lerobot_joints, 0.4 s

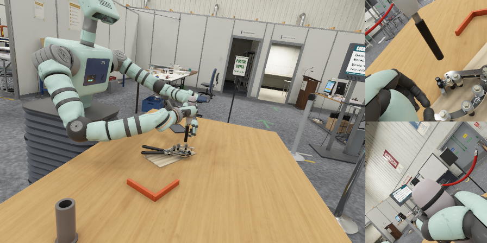R joints 45 27 -19 83 125 -36 27, 614 -43 248, -10 99 11, 99 9 8, 0, tips 31 55 86, 16 28 62, 5 28 61. L joints 70 26 -48 65 89 -66 19, 614 -2 75, -16 -16 -98, -71 70 0, 0, tips 14 -32 90, 15 -47 92, 5 -36 62. Torso joints 206. Base. Camera 739 -945 449, -16 94 -30, 97 21 14
{"right_j1.pos": 44.9, "right_j2.pos": 27.3, "right_j3.pos": -19.3, "right_j4.pos": 82.7, "right_j5.pos": 125.3, "right_j6.pos": -36.1, "right_j7.pos": 26.8, "right_grip.pos": 0, "right_thumb_x.pos": 30.7, "right_thumb_y.pos": 54.9, "right_thumb_z.pos": 85.5, "right_index_x.pos": 16.3, "right_index_y.pos": 28.4, "right_index_z.pos": 61.7, "right_middle_x.pos": 4.7, "right_middle_y.pos": 27.5, "right_middle_z.pos": 60.7, "left_j1.pos": 69.7, "left_j2.pos": 25.8, "left_j3.pos": -48.5, "left_j4.pos": 65.1, "left_j5.pos": 89.4, "left_j6.pos": -66.5, "left_j7.pos": 18.8, "left_grip.pos": 0, "left_thumb_x.pos": 14.3, "left_thumb_y.pos": -31.6, "left_thumb_z.pos": 90.0, "left_index_x.pos": 15.4, "left_index_y.pos": -47.3, "left_index_z.pos": 91.7, "left_middle_x.pos": 5.4, "left_middle_y.pos": -36.2, "left_middle_z.pos": 62.3, "t1.pos": 206.0, "forward.pos": 0.0, "left.pos": 0.0, "turn_left.pos": 0.0}

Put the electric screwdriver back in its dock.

{"right_j1.pos": 42.7, "right_j2.pos": 39.2, "right_j3.pos": -17.9, "right_j4.pos": 92.9, "right_j5.pos": 124.1, "right_j6.pos": -31.8, "right_j7.pos": 36.7, "right_grip.pos": 0, "right_thumb_x.pos": 27.9, "right_thumb_y.pos": 62.2, "right_thumb_z.pos": 80.9, "right_index_x.pos": 18.2, "right_index_y.pos": 36.5, "right_index_z.pos": 42.8, "right_middle_x.pos": 3.7, "right_middle_y.pos": 39.5, "right_middle_z.pos": 45.7, "left_j1.pos": 73.7, "left_j2.pos": 32.4, "left_j3.pos": -45.7, "left_j4.pos": 70.1, "left_j5.pos": 97.2, "left_j6.pos": -74.8, "left_j7.pos": 22.6, "left_grip.pos": 1, "left_thumb_x.pos": 14.6, "left_thumb_y.pos": -31.3, "left_thumb_z.pos": 89.8, "left_index_x.pos": 15.2, "left_index_y.pos": -47.2, "left_index_z.pos": 91.6, "left_middle_x.pos": 5.4, "left_middle_y.pos": -36.2, "left_middle_z.pos": 62.4, "t1.pos": 206.3, "forward.pos": -0.1, "left.pos": -0.1, "turn_left.pos": 0.0}
